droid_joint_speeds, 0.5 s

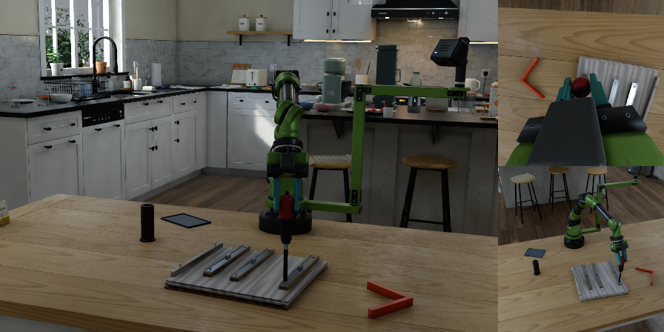R joints -12 30 5 76 -18 57 -13, 561 151 975, 41 12 -90, 26 -97 -1, 34. Camera 1947 514 1327, -93 -31 -18, -31 95 2

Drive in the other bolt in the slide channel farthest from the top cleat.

[0.00, 0.00, 0.00, 0.01, 0.00, -0.02, 0.00, 1.00]
